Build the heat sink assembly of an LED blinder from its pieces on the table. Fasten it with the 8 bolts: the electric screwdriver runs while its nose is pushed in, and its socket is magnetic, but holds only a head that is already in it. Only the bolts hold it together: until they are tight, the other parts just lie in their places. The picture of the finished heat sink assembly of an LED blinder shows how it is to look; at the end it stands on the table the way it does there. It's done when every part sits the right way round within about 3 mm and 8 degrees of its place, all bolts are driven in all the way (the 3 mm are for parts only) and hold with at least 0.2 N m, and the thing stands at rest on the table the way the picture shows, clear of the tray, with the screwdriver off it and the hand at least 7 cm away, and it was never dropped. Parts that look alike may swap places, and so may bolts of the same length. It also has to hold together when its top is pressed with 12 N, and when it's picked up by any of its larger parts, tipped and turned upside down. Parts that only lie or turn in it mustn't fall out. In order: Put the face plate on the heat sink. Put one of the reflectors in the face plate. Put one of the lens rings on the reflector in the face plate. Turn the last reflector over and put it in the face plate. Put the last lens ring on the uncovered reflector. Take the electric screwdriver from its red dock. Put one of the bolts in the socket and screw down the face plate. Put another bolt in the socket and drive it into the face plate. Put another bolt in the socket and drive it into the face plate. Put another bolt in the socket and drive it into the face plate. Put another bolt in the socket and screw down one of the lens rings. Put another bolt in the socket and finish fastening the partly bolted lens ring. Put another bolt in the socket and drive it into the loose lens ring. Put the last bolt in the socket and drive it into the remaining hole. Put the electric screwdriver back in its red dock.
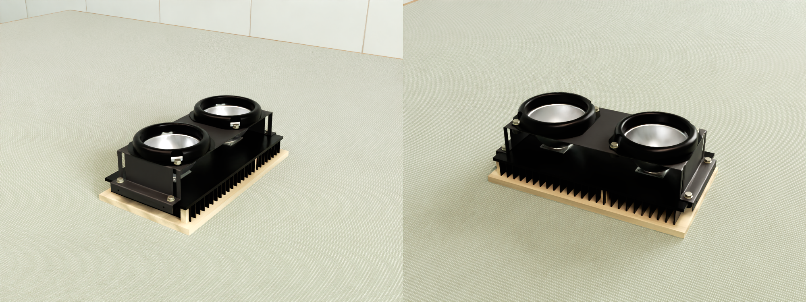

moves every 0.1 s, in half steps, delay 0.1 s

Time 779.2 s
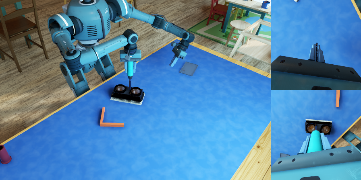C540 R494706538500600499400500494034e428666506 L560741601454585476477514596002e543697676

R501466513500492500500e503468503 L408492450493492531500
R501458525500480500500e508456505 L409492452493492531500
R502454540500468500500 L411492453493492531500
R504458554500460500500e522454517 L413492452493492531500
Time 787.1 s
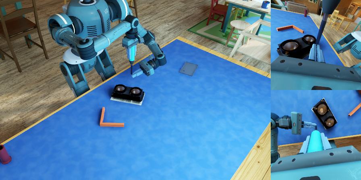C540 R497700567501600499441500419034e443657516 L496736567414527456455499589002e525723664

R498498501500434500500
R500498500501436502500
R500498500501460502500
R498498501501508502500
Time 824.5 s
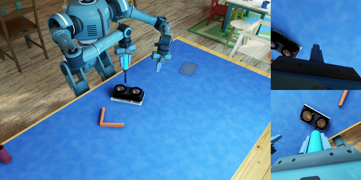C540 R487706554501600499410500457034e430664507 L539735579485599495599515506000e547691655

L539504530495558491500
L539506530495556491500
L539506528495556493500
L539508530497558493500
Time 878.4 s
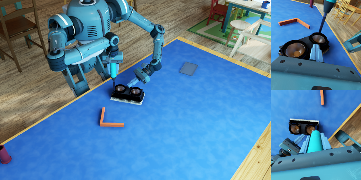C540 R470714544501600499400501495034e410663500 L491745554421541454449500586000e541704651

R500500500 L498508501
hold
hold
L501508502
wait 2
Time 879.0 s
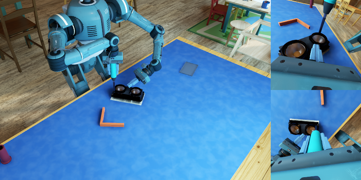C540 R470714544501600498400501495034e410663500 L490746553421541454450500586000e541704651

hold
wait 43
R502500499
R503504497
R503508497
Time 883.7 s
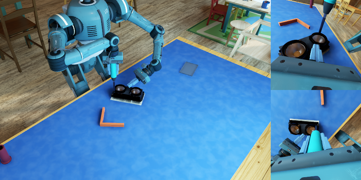C540 R470715544501600498400500494034e411663500 L491746553421540454450500586000e541704651

R503512497
R501510497497500499500
R502506499
R501506497
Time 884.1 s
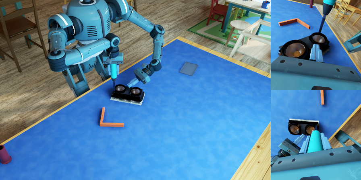C540 R471715544500600499400500494034e411664500 L491746553421541454450500586000e540704651

hold
R500508496
R500506496
R500506494
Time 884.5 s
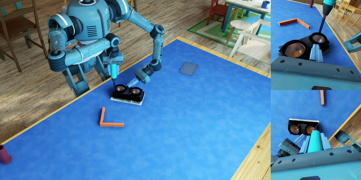C540 R471715544500600499400500494034e411664500 L491746554421541454450500586000e540704651

R502508495
hold
R503508497
R503506497
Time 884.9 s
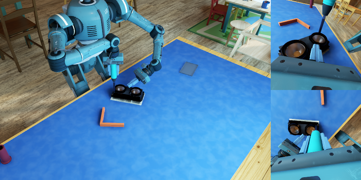C540 R471716544500600499400500494034e411664500 L491746553421540454450500586000e540704651

R504506499
hold
R501508497
R499508498
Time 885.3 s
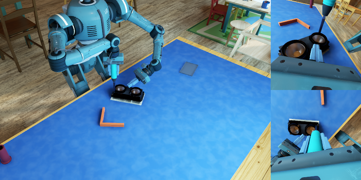C540 R471716544500600498400500494034e411664500 L490746553421541454450500586000e540704651

hold
R500506496
R500508496
hold
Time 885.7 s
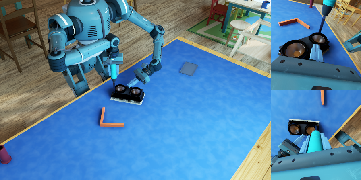C540 R471716544500600499400500494034e411664500 L491746554421541454450500586000e540704651

hold
R501508497
R500508500500500500500
hold
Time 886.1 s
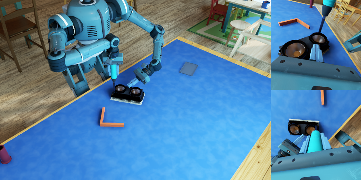C540 R471716544500600498400500494034e411664500 L491746554421541454450500586000e540704651

hold
hold
hold
hold
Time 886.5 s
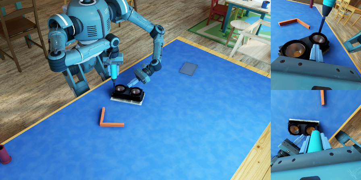C540 R471716544500600498400500494034e411664500 L491746553421541454450500586000e541704651

hold
hold
Re503572503
hold
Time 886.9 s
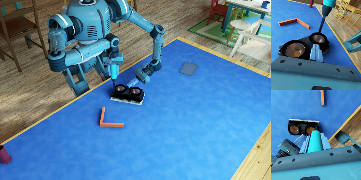C540 R470716544500600498400500494034e411664500 L490746554421541454450500586000e541704651

R501510497
hold
hold
hold
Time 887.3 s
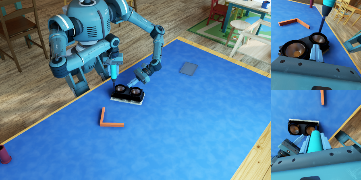C540 R471716544500600499400500494034e411673501 L490746554421541454450500586000e541705651

hold
R500510500
hold
hold
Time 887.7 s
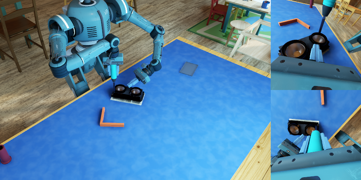C540 R470716544500600499400500494034e411673501 L490746554421541454450500586000e541705651

hold
hold
hold
hold
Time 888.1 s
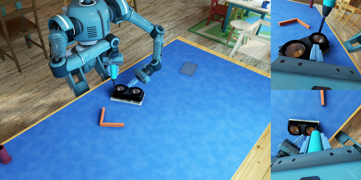C540 R470716544500600498400500494033e411673501 L490746553421541454450500586000e541705651

hold
R502510499
hold
hold
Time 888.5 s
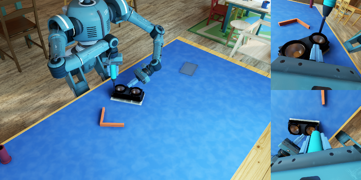C540 R470716544502600499400502493034e410673500 L490746553421541454450500586000e541705651

hold
hold
hold
hold
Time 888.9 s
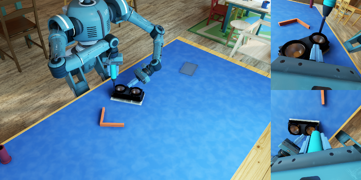C540 R470716544502600499400502494034e410673500 L490746553421541454450500586000e541705651

hold
hold
hold
Re511532506
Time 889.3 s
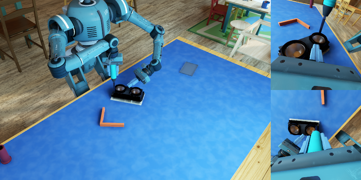C540 R470716544502600499400502494034e410673500 L490746553421541454450500586000e541705651

hold
hold
hold
hold
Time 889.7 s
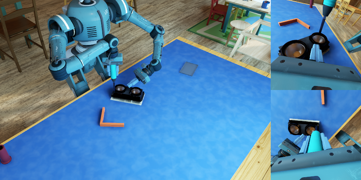C540 R470716544502600500400502494034e410677501 L490746553421541454450500586000e541705651

hold
hold
hold
hold
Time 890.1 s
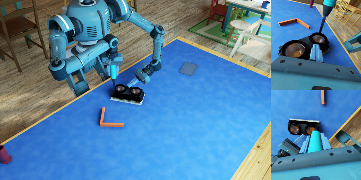C540 R470716544502600500400502494034e410677501 L490746553421541454450500586000e541705651

hold
hold
hold
hold
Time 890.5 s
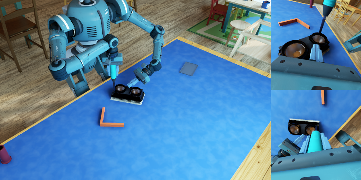C540 R470716544502600500400502494034e410677501 L490746553421541454450500586000e541705651

hold
hold
hold
hold
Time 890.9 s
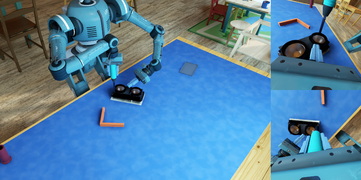C540 R470716544502600500400502494034e410677501 L490746553421541454450500586000e541705651

hold
hold
hold
hold
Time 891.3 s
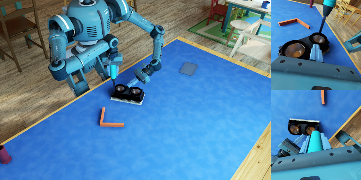C540 R470716544502600500400502494034e410677501 L490746553421541454450500586000e541705651

hold
hold
hold
hold
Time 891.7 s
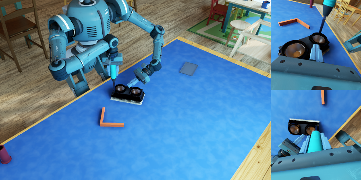C540 R470716544502600500400502494034e410677501 L490746553421541454450500586000e541705651

hold
hold
hold
hold
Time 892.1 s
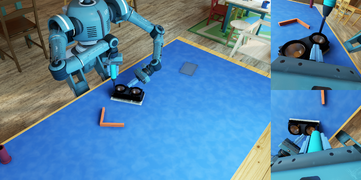C540 R470716544502600500400502494034e410677501 L490746553421541454450500586000e541705651

hold
hold
hold
hold
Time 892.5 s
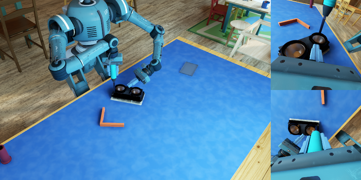C540 R470716544502600500400502494034e410677501 L490746553421541454450500586000e541705651

hold
hold
hold
hold
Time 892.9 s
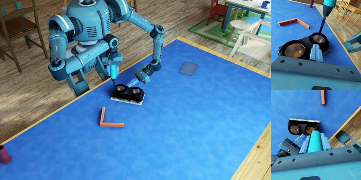C540 R470716544502600500400502494034e410677501 L490746553421541454450500586000e541705651

hold
hold
hold
hold
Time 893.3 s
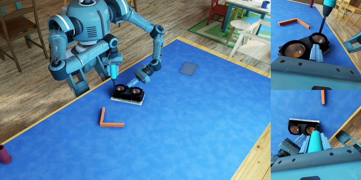C540 R470716544502600500400502494033e410677501 L490746553421541454450500586000e541705651

hold
hold
hold
hold
